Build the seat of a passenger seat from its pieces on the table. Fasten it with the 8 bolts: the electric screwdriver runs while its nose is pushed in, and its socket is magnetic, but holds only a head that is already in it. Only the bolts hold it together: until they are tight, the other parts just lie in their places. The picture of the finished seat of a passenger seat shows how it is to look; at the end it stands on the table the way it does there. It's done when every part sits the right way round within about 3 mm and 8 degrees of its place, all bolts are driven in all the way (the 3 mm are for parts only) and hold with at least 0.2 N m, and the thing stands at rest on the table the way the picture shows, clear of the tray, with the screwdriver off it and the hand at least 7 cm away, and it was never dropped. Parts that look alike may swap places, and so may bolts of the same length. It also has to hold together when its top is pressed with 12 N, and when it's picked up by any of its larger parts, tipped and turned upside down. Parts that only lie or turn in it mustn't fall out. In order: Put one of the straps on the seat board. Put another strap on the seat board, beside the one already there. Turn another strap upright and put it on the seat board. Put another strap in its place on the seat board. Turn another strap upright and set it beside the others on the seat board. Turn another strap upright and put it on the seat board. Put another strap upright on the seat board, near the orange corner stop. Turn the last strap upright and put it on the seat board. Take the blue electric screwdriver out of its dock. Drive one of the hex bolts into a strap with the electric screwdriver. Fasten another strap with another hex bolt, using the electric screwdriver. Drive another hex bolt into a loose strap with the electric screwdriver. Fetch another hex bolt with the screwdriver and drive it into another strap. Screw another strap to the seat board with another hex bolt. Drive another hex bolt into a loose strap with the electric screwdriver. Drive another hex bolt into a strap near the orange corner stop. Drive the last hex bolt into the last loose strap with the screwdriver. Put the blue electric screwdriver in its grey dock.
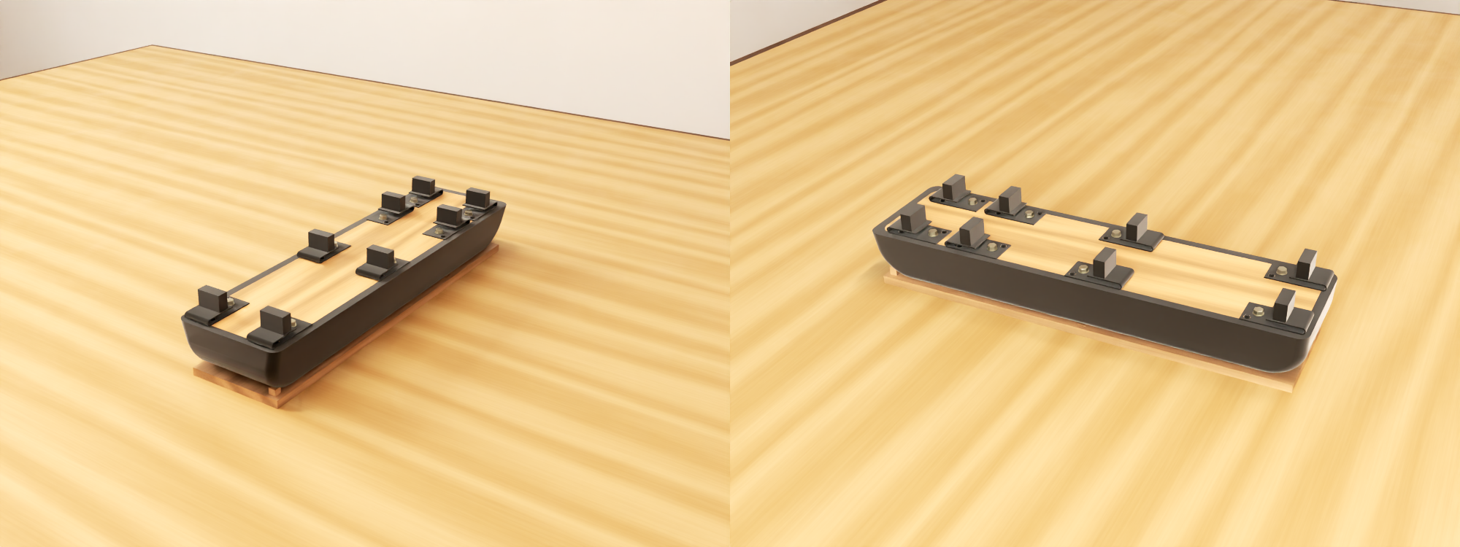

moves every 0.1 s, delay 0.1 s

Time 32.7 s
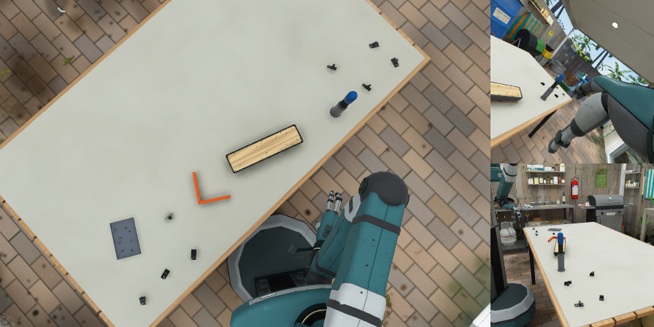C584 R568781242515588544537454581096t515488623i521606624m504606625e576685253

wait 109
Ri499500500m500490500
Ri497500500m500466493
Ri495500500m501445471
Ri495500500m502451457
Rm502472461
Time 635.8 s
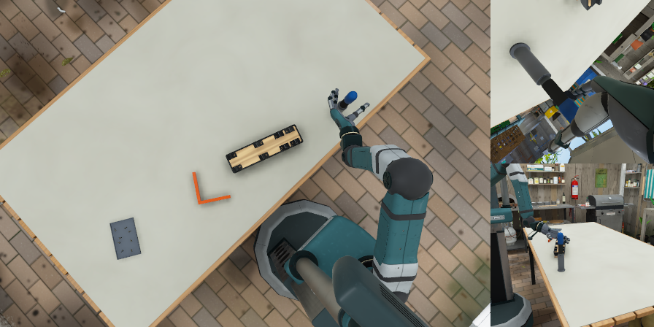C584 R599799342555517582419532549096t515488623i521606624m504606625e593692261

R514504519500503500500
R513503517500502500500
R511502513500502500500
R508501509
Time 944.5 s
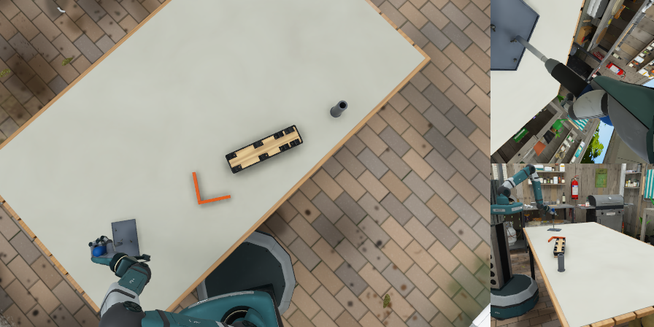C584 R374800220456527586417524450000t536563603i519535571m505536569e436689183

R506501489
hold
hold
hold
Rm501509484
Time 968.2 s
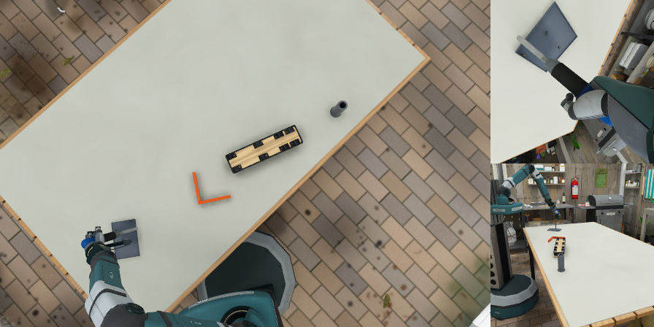C584 R364807226457544579461570440000t536563603i520535571m505536569e437688182

R482514484500487485500
R483515484499487486500
R483517483499487486500
R484520482499487486500
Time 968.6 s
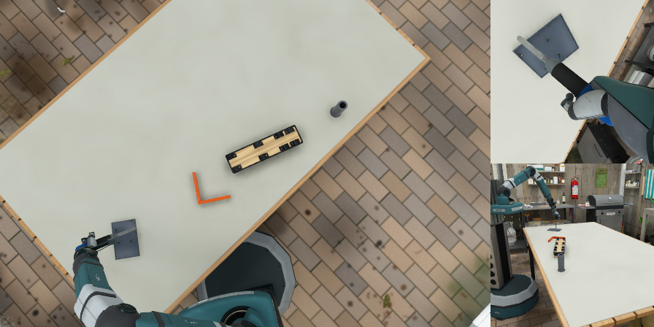C584 R356814220453553571489576436000t536563603i520535571m505536569e432694180

R483522482499487486500
R484523482498487487500
R485522484498487487500
R488519486498488489500
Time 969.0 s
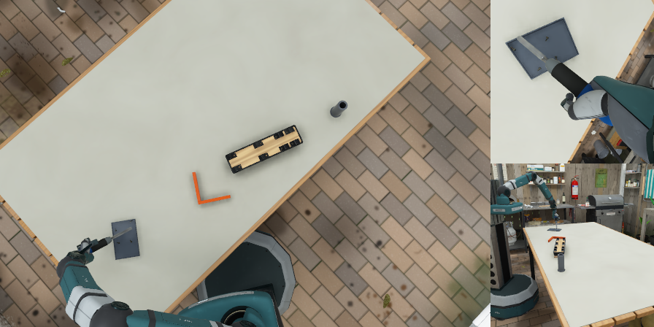C584 R349824212452564561517574435000t536563603i520535571m505536569e425705178

R492513490499491492500
R496507494499495495500
hold
R500500499
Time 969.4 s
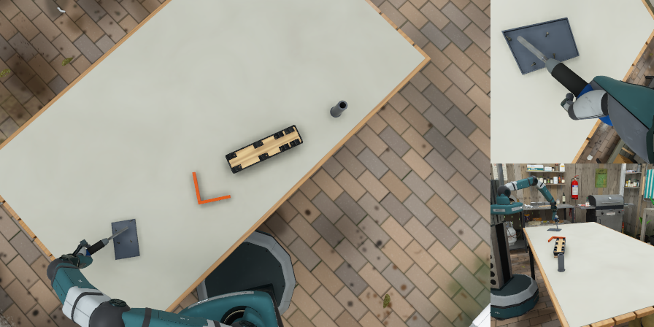C584 R345831208453570553534570438000t536563603i520535571m505536569e421715177

hold
hold
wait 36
R501499504500500499500
R501500510500501498500
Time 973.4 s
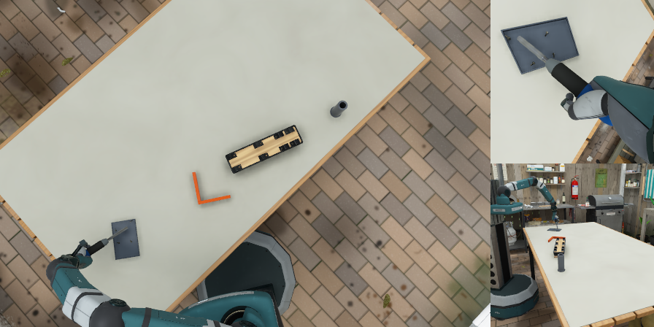C584 R345831207453570553535570438000t536563603i520535571m505536569e421715177

R500503513499501497500
R500507513
R501508510500501498500
R502507505
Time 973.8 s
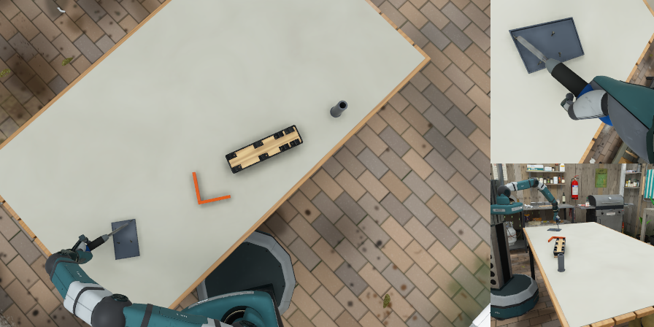C584 R345833212455572553536569437000t536563603i520535571m505536569e420719179

R503504502
R504501502
R504501503500500499500
R502503503499500497500
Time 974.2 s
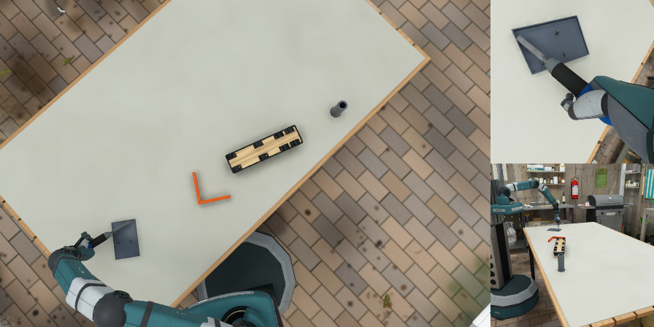C584 R346835214456572554536569437000t536563603i520535571m505536569e420721180

R500505503498501495500
R499506503498501494500
R499506502498500494500
R499505502498500495500
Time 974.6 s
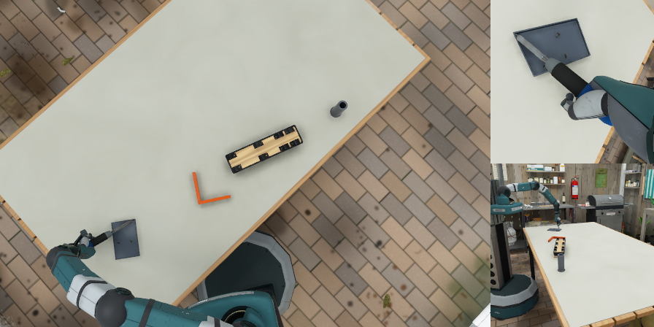C584 R346838215461576553539565435000t536563603i520535571m506536569e419726181

R500504501499500496500
R500503501499500497500
R502502502
R504502503500499499500
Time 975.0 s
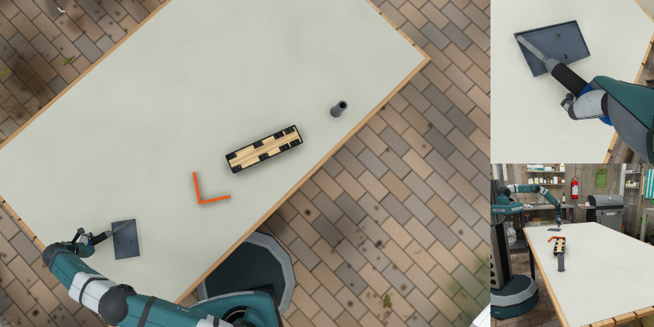C584 R346840215467579551542561433000t536563603i520535571m506536569e419733182

R505502503
R505503503m500509485
R505503504
R505503504500499500500
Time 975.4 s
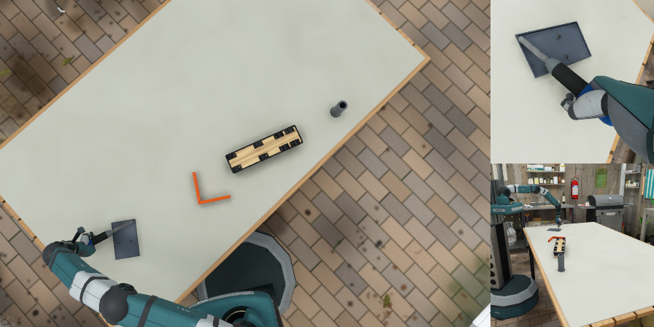C584 R347841216468580551543560433000t536563603i520535571m505536569e419734182

R504503503i501510487
R504503503
hold
hold
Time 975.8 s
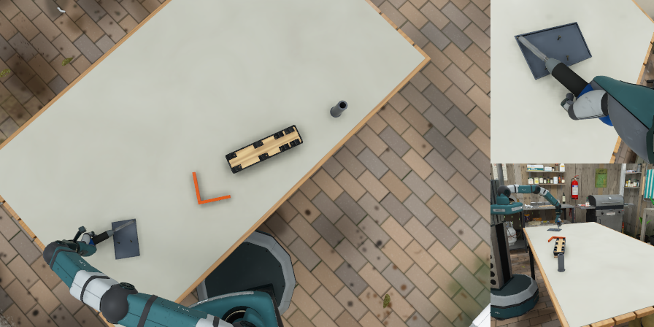C584 R348841216469580551542560432000t536563603i519535571m505536569e419734182

hold
hold
R501500501
R499499500
R498498500
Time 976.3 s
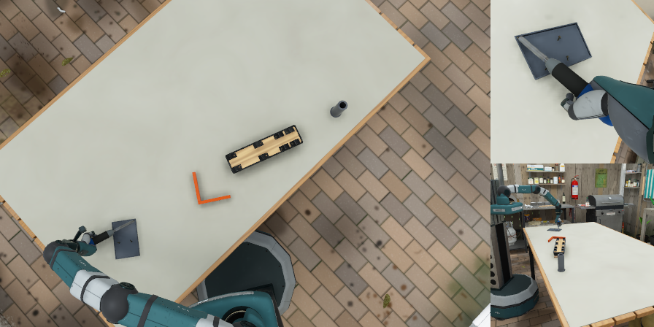C584 R348841217469580551542560432000t536563603i519535571m505536569e419734182

R498497499
R497497498m501509484
R497497498t499502499i502510487
R497494497501499502500
